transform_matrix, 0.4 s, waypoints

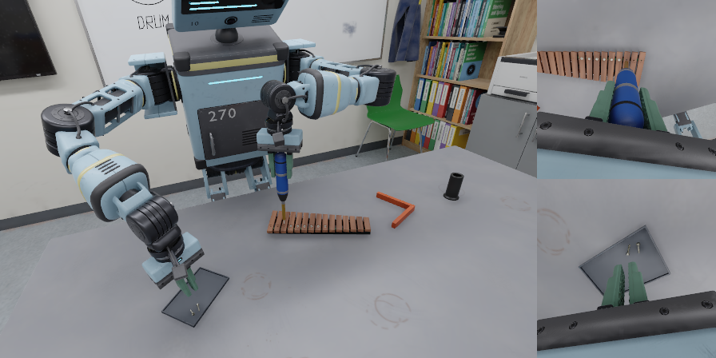R 569 -249 64, -1 14 -99, 45 -88 -13, 8. L 408 44 216, -1 0 -100, -57 -82 0, 34. Base. Camera 1058 -186 585, -84 25 -49, 32 95 -7
right matrix: 0.891 0.455 -0.012 0.569 0.452 -0.882 0.136 -0.249 0.052 -0.127 -0.991 0.064; gripper: 0.008
left matrix: 0.823 -0.568 -0.005 0.408 -0.568 -0.823 0.003 0.044 -0.006 0.000 -1.000 0.216; gripper: 0.034
base: 0.000 0.000 0.000

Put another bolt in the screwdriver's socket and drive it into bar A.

right matrix: 0.938 0.346 0.003 0.579 0.346 -0.938 0.001 -0.260 0.003 0.001 -1.000 0.036; gripper: 0.009
left matrix: 0.822 -0.569 -0.005 0.408 -0.569 -0.822 0.001 0.044 -0.005 0.002 -1.000 0.217; gripper: 0.020
